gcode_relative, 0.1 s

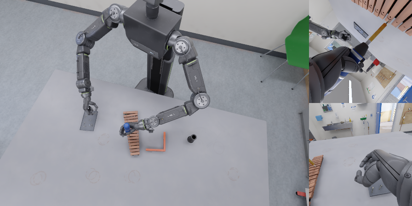R 560 -109 97, -1 74 -67, 100 3 2, 3, tips 14 28 90, 15 52 92, 6 36 62, -8 33 55, -18 33 50. L 597 158 173, 99 -14 -9, 16 95 26, 0, tips 14 -47 101, 18 -60 104, 4 -35 102, -10 -49 102, -23 -51 92. Base. Camera 698 382 1137, -36 -17 -92, -53 85 5

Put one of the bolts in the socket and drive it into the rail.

T1 G91 G1 X0.0 Y0.0 Z0.0 A0.0 B0.0 C0.0 S3.4
T2 G91 G1 X0.3 Y0.7 Z-1.2 A-0.4 B0.4 C0.0 S0.0
